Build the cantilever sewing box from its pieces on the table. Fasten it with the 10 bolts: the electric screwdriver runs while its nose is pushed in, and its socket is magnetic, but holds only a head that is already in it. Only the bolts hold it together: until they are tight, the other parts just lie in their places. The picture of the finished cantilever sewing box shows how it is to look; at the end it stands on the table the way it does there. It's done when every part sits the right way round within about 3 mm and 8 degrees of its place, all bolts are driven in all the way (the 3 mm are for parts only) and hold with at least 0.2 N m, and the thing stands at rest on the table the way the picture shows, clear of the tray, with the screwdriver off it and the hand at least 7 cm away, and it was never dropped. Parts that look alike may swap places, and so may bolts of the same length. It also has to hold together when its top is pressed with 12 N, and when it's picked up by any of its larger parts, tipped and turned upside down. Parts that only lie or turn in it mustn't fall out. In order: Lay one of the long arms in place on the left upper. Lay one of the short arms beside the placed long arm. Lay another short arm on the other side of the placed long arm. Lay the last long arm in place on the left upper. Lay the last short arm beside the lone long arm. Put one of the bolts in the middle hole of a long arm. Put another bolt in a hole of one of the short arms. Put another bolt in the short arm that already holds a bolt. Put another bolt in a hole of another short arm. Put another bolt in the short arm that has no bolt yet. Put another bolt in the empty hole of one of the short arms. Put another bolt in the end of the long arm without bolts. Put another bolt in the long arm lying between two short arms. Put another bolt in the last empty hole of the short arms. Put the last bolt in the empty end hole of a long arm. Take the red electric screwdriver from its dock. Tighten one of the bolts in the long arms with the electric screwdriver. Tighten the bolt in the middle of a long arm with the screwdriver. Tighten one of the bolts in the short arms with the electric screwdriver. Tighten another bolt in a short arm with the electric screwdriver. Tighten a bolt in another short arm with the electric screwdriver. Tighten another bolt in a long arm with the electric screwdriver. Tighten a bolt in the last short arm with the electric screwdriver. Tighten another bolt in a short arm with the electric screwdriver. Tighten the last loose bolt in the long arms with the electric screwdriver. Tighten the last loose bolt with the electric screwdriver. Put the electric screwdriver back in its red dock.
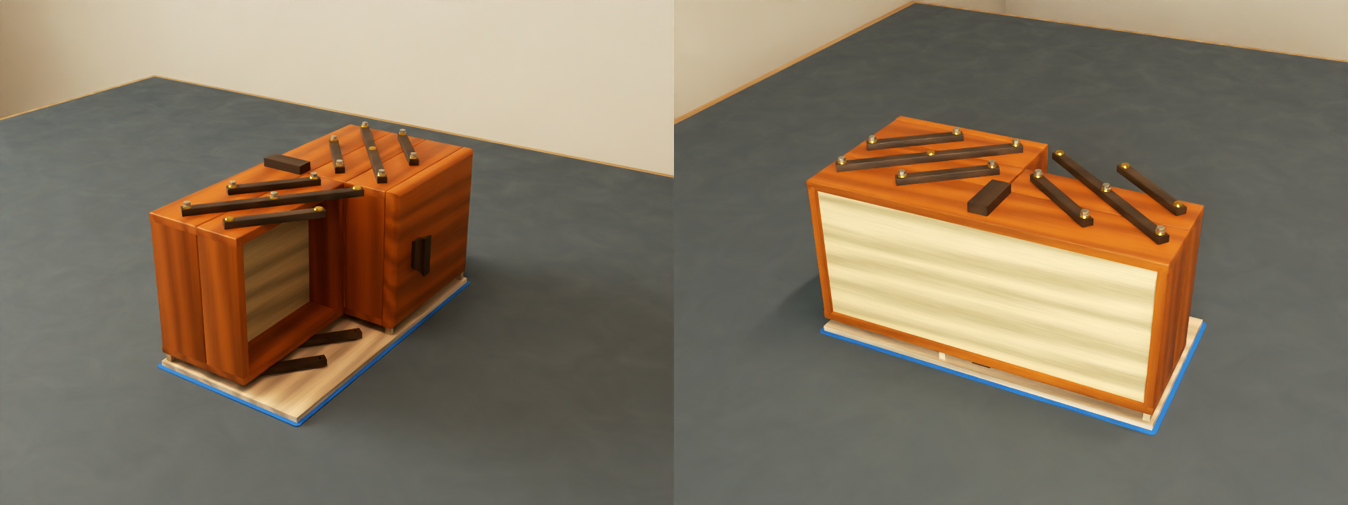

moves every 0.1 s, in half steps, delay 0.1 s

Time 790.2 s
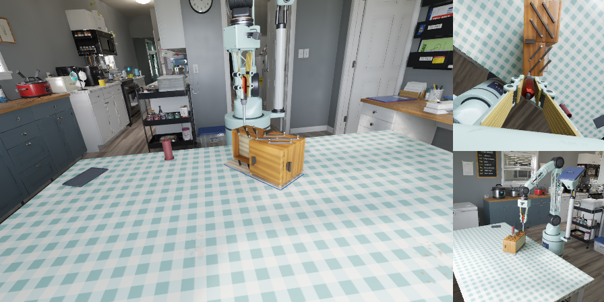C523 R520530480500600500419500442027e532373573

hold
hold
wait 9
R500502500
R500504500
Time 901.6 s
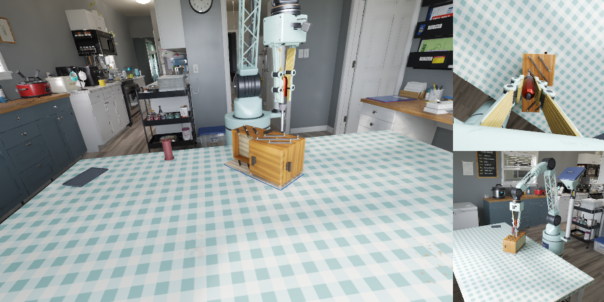C523 R552530443501600501419501442027e538377539

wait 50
R501498498
R503498495
R507500490
R508500489
R505500489
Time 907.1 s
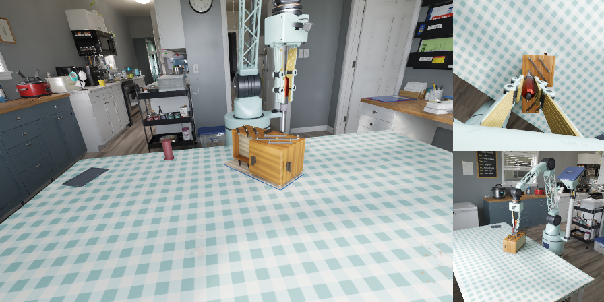C523 R553530441501600501419501442027e539378537

R502502494
R501506498
R500506500
R500506500
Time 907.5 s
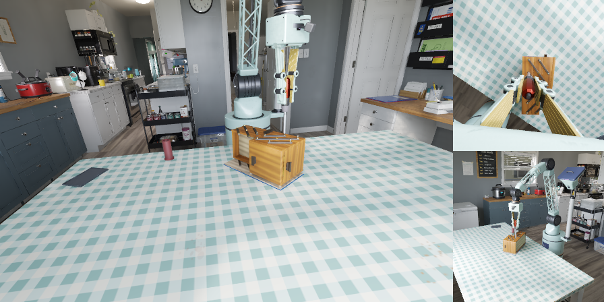C523 R553531441501600500419501442027e539378536

R500506500
R500508500
hold
R500508500
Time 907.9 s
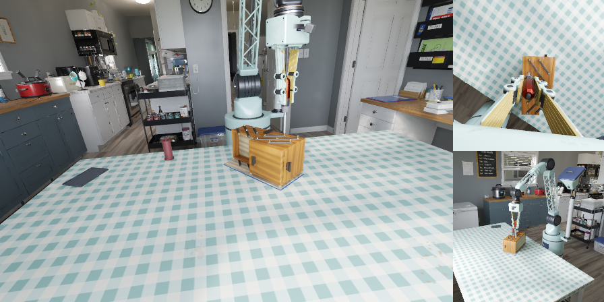C523 R553532441501600501419501442027e539378536

R499506502
R500508500
R500508500
hold
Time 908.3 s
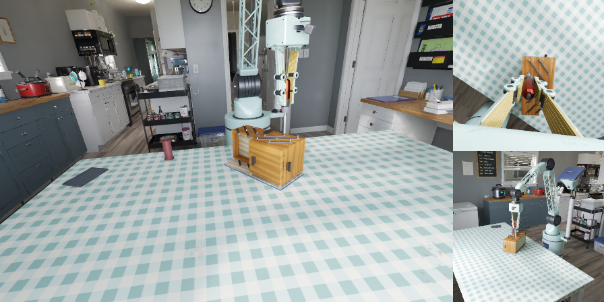C523 R553532441501600501419501442027e539378535

hold
hold
hold
hold
